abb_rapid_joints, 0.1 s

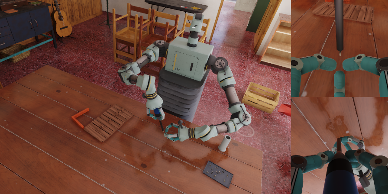R joints 80 15 -61 82 -133 122 78, 525 11 202, -10 34 -94, -57 75 33, 23, tips 0 -19 146, 17 9 146, -18 9 146. L joints 44 43 -56 96 -84 52 -133, 513 67 73, 16 -90 -40, -82 -35 46, 12, tips 0 14 133, 13 -7 133, -12 -7 132. Torso joints 307. Base. Camera 1289 244 997, -71 -30 -64, -45 89 8
T_ROB_R: MoveAbsJ [79.6,14.5,-61.4,82.2,-132.7,122.1,78.1], vmax, fine, tool0;
T_ROB_R: g_MoveTo 22.7;
T_ROB_R: Set_thumb [0.0,-19.0,145.6];
T_ROB_R: Set_index [16.9,9.1,145.8];
T_ROB_R: Set_middle [-17.9,8.7,145.8];
T_ROB_L: MoveAbsJ [43.7,43.1,-56.0,96.4,-83.6,51.7,-133.3], vmax, fine, tool0;
T_ROB_L: g_MoveTo 12.3;
T_ROB_L: Set_thumb [0.0,14.3,132.7];
T_ROB_L: Set_index [12.6,-6.9,132.8];
T_ROB_L: Set_middle [-12.1,-6.8,132.1];
Set_torso [307.4];
Set_base [0.0,0.0,0.0];

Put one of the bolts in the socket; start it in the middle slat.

T_ROB_R: MoveAbsJ [79.7,14.7,-61.3,82.3,-132.7,122.2,78.0], vmax, fine, tool0;
T_ROB_R: g_MoveTo 8.0;
T_ROB_R: Set_thumb [-2.0,0.8,134.7];
T_ROB_R: Set_index [-11.1,-4.9,127.8];
T_ROB_R: Set_middle [11.1,-5.1,126.8];
T_ROB_L: MoveAbsJ [44.0,43.3,-56.2,96.3,-83.6,52.2,-132.7], vmax, fine, tool0;
T_ROB_L: g_MoveTo 12.1;
T_ROB_L: Set_thumb [0.0,14.2,132.8];
T_ROB_L: Set_index [12.9,-6.9,132.9];
T_ROB_L: Set_middle [-12.2,-6.9,132.2];
Set_base [0.0,-0.1,0.0];
